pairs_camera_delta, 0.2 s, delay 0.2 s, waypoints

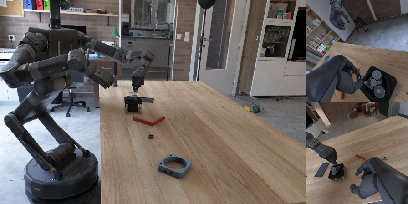R -234 -102 1269, -1 35 94, 96 26 -9, 15, tips 15 26 124, 15 68 126, 7 43 74, -10 40 66, -21 39 59. L -101 -75 1486, -10 96 26, 35 -21 91, 5, tips 16 -32 124, 16 -61 126, 7 -44 66, -10 -42 59, -22 -41 54. Base. Camera 536, 5 -95 -31

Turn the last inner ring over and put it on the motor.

R: position x=-13 y=-11 z=-15 rotation rx=-17.5 ry=-4.5 rz=-3.5 grip=+1 thumb thumb_x=+0 thumb_y=+0 thumb_z=+0 index index_x=+0 index_y=+0 index_z=+0 middle middle_x=+0 middle_y=+0 middle_z=+0 ring ring_x=+0 ring_y=+0 ring_z=+0 little little_x=+0 little_y=+0 little_z=-2 | L: position x=+1 y=+23 z=+9 rotation rx=+2.3 ry=+1.5 rz=-1.0 grip=-5 thumb thumb_x=+0 thumb_y=-6 thumb_z=-2 index index_x=+1 index_y=+7 index_z=-2 middle middle_x=+0 middle_y=+0 middle_z=+0 ring ring_x=+0 ring_y=+1 ring_z=+1 little little_x=+0 little_y=+0 little_z=+0
